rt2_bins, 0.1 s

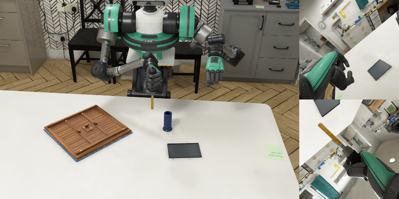R 605 21 291, 87 -49 -1, 49 86 -18, 0, tips 36 65 102, 20 38 69, 6 36 70, -9 30 67, -21 28 66. L 557 301 284, 27 -3 -96, -96 10 -28, 5, tips 17 -33 107, 18 -61 108, 6 -43 74, -10 -40 66, -21 -39 59. Base. Camera 1855 156 1027, -84 -7 -53, -9 100 0

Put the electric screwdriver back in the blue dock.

0 120 142 127 128 128 135 255 128 128 128 128 128 128 128 128 128 128 128 128 128 128 128 128 128 128 128 128 128 242 128 128 128 128 128 128 128 128 128 128 128 128 128 128 128 128 128 128
